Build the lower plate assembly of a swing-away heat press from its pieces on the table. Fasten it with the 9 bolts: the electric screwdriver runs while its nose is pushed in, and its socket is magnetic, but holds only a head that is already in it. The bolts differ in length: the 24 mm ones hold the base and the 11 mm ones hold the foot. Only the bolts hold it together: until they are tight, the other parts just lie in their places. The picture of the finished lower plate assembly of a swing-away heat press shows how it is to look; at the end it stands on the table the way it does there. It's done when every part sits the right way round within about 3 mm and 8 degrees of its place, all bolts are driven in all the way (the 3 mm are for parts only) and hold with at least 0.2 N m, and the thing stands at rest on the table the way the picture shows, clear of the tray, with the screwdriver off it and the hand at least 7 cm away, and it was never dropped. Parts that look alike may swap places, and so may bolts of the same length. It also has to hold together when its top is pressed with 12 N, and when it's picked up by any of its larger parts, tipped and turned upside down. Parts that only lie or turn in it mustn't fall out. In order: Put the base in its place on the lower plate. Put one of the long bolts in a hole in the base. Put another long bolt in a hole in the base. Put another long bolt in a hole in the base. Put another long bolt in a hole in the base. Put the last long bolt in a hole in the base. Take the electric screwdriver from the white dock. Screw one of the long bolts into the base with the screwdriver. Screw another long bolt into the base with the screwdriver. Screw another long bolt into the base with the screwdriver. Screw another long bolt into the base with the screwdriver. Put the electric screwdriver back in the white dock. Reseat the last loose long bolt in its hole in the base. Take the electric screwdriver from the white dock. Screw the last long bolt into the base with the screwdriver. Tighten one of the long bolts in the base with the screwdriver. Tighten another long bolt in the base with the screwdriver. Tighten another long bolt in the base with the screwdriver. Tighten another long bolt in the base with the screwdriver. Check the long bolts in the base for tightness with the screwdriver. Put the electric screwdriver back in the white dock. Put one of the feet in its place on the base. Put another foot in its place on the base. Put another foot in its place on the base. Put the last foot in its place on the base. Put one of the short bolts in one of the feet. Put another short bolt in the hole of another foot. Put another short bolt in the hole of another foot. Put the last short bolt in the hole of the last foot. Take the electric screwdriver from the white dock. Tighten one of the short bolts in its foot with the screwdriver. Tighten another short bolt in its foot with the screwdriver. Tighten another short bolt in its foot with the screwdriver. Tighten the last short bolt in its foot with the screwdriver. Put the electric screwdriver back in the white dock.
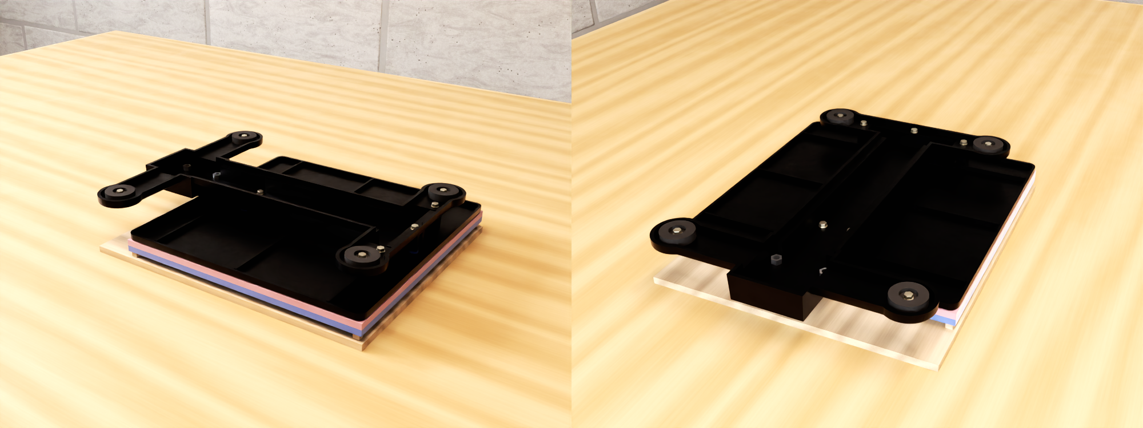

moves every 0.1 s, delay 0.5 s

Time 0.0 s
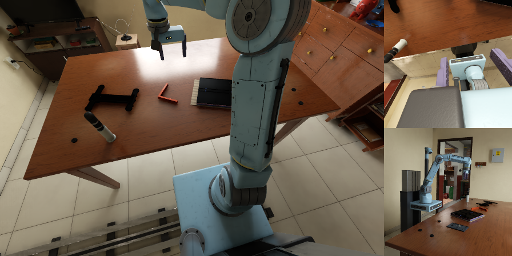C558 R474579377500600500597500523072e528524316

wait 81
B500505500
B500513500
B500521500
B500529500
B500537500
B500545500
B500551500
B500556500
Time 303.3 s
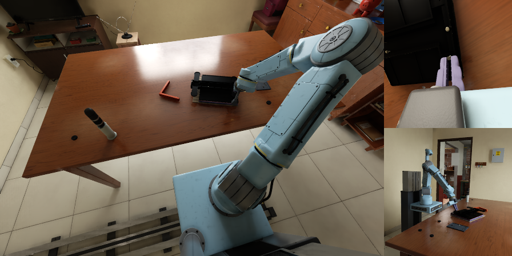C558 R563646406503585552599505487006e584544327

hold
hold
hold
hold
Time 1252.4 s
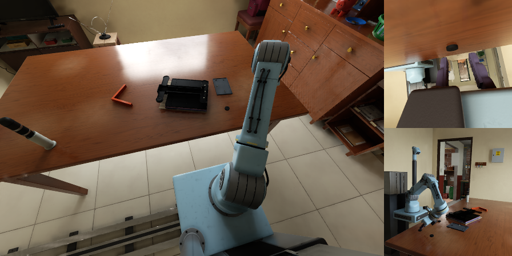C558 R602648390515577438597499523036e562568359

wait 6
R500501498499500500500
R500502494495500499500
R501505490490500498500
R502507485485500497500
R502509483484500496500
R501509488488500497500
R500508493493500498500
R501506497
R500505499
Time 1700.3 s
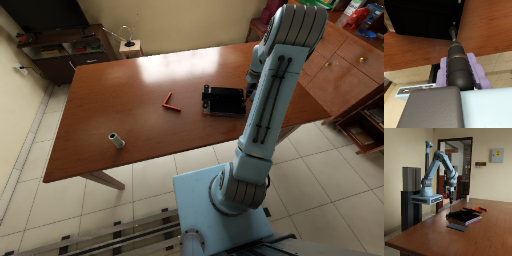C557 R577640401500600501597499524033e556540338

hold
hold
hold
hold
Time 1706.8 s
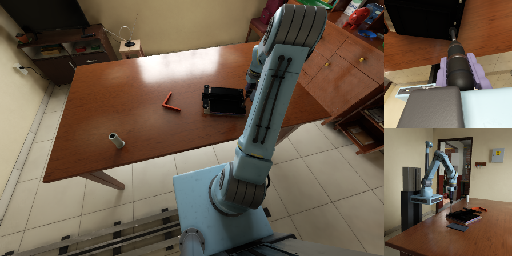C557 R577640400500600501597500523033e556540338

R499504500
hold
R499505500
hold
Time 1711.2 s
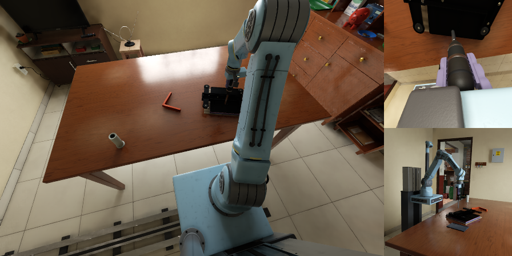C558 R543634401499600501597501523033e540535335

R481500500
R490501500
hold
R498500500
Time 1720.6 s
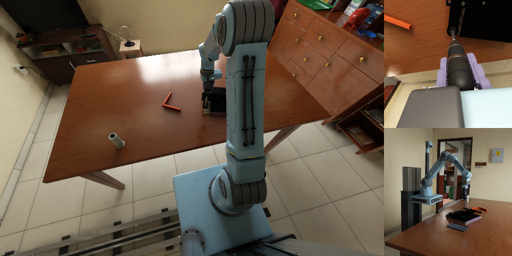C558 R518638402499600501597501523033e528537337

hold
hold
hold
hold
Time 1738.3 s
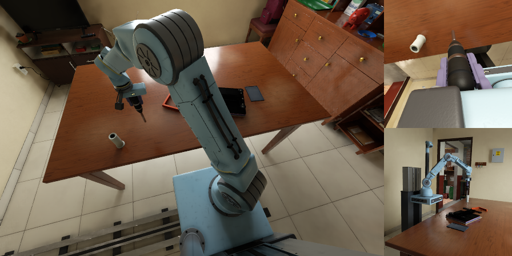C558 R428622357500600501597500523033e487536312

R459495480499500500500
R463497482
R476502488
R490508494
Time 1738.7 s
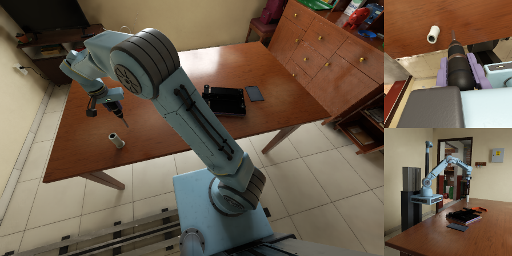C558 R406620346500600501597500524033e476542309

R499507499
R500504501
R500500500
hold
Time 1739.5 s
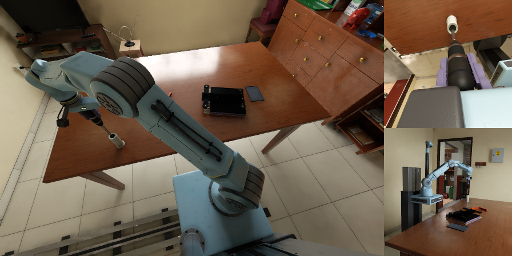C558 R393621339500600500597500523033e465552307

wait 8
R500501500
R500505500
R500511501
R500518501501500500500
R500523502
R500526501
R500526500
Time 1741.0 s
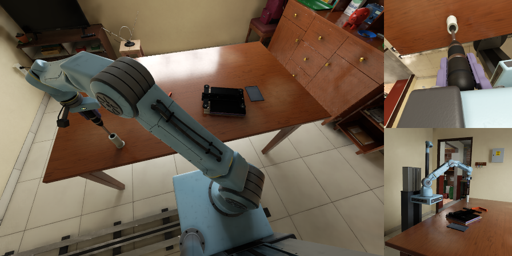C558 R393623339500600500597500523033e465552307

R501527499
R501527500
R501527500
R500524500
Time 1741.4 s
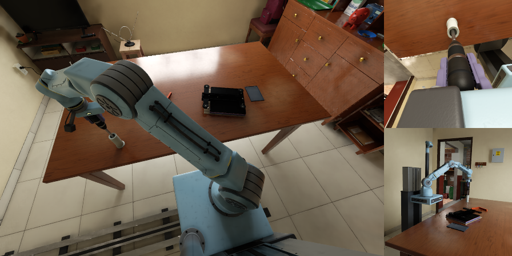C558 R393632340499600501597500523033e463555308

R500517500
R501510500
R501505500
R500503500
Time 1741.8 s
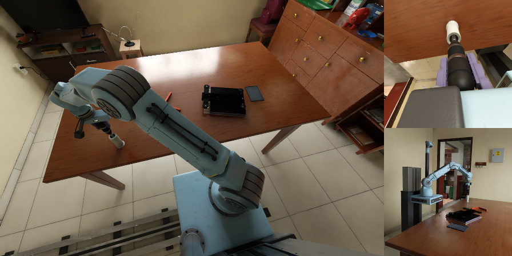C558 R393644340499600501597500524033e460559309

R500502500
R500502501
hold
hold
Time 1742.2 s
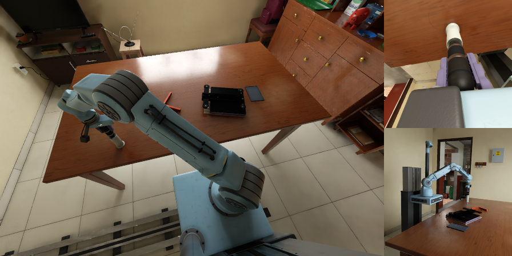C558 R393650340499600501597500523033e459561310

hold
hold
R500500501501500500519
R500501501
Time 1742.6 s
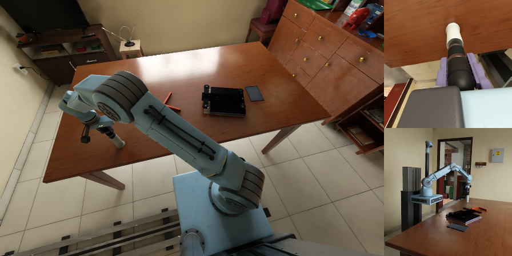C558 R393651340500600500597500523033e459562310

hold
hold
hold
hold
hold
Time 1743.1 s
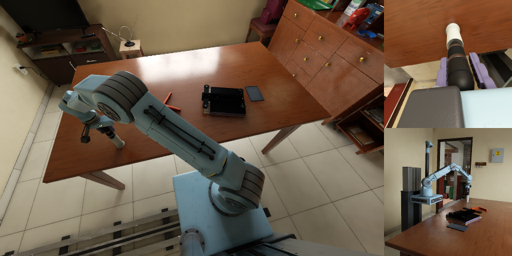C558 R393651340500600501597500523052e459562310

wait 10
R499500500
R498499499
R497494499
R498485500
R499476500
R500470500
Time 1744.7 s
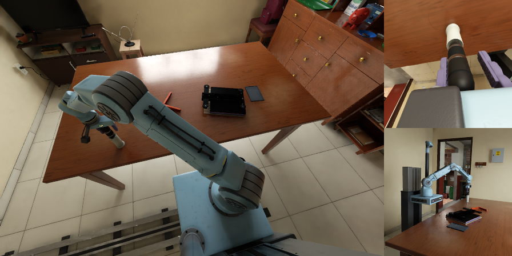C558 R393651340500600501597500523052e459562310

R500468500
R500469500
R500474500
R500483501
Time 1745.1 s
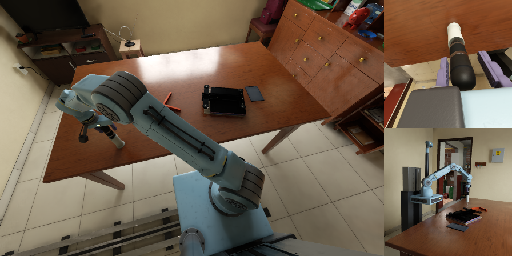C558 R392647340500600501597500523052e460560309

R500491501
hold
hold
R500500500
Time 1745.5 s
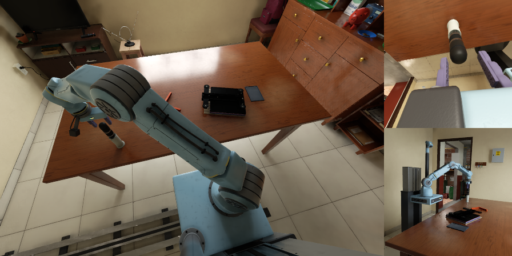C558 R392633340499600501597500523052e462555307

hold
hold
hold
hold
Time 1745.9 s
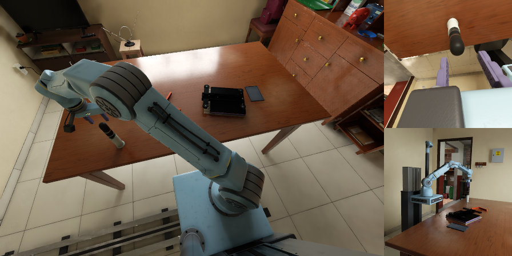C558 R392630340500600501597500523052e463555307

hold
hold
hold
hold
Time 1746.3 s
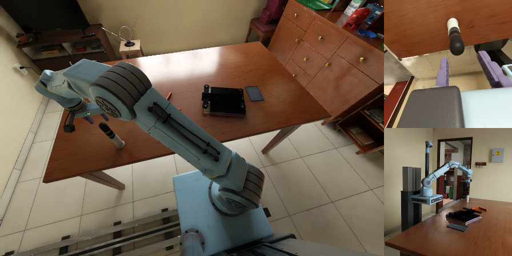C558 R392630340500600501597500523052e463555307

hold
hold
hold
hold
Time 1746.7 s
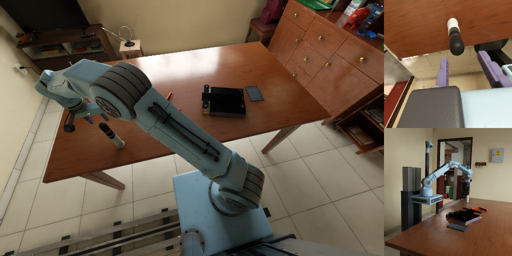C558 R392630340500600501597500523052e463555307

done
